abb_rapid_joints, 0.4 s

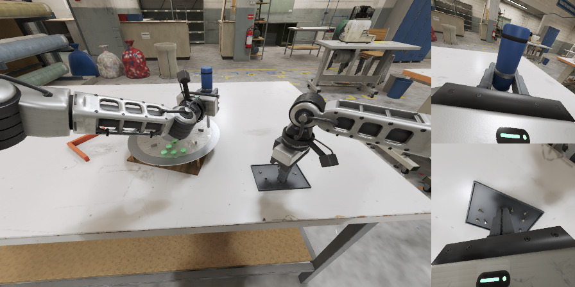R joints 82 51 -87 105 -95 89 -163, 437 -221 15, 0 0 -100, -60 80 0, 2. L joints 98 15 -116 83 -11 -48 -59, 669 -25 181, 93 -36 0, -36 -93 1, 34. Torso joints 264. Base. Head -4 38. Camera 126 -6 389, 79 -6 -62, -7 -100 0
T_ROB_R: MoveAbsJ [82.4,51.1,-86.7,104.9,-95.4,88.6,-163.1], vmax, fine, tool0;
T_ROB_R: g_MoveTo 1.7;
T_ROB_L: MoveAbsJ [97.7,15.1,-115.5,83.2,-11.2,-47.5,-59.0], vmax, fine, tool0;
T_ROB_L: g_MoveTo 33.7;
Set_torso [263.7];
Set_base [0.0,0.0,0.0];
Set_head [-4.1,38.1];

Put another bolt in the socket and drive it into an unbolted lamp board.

T_ROB_R: MoveAbsJ [82.6,51.1,-86.5,104.9,-95.1,88.9,-162.8], vmax, fine, tool0;
T_ROB_R: g_MoveTo 0.3;
T_ROB_L: MoveAbsJ [97.1,15.0,-115.7,82.9,-11.7,-47.5,-58.8], vmax, fine, tool0;
T_ROB_L: g_MoveTo 0.0;
